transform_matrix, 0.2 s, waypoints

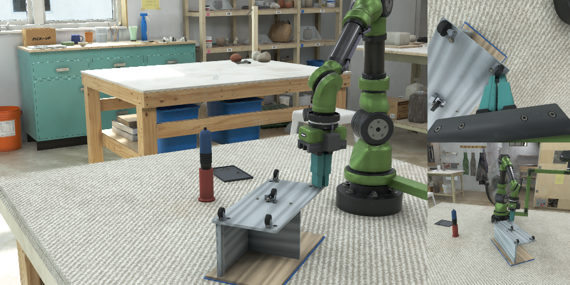R 262 122 144, 1 -3 -100, -100 10 -1, 6. Camera 1087 1149 540, -46 -85 -23, -88 48 -2
matrix: -0.096 -0.995 0.008 0.262 -0.995 0.096 -0.033 0.122 0.032 -0.011 -0.999 0.144; gripper: 0.006

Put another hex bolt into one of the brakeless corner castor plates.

matrix: -0.096 -0.995 0.009 0.262 -0.995 0.095 -0.032 0.124 0.031 -0.012 -0.999 0.142; gripper: 0.000
